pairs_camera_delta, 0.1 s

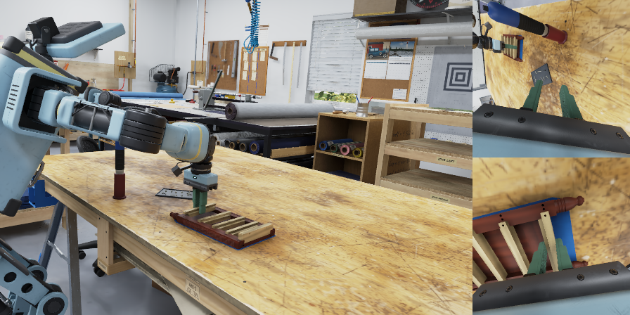R -118 163 1276, -5 98 21, -73 -18 66, 18. L -441 -67 1593, 43 83 -37, -53 56 64, 33. Base. Camera 447, 6 -98 -19

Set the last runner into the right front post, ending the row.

R: position x=-1 y=+4 z=+0 rotation rx=-0.9 ry=-0.2 rz=+0.8 grip=-18 | L: position x=+0 y=+0 z=+0 rotation rx=+0.0 ry=+0.0 rz=-0.1 | base forward=+0 left=+0 turn_left=+0.0
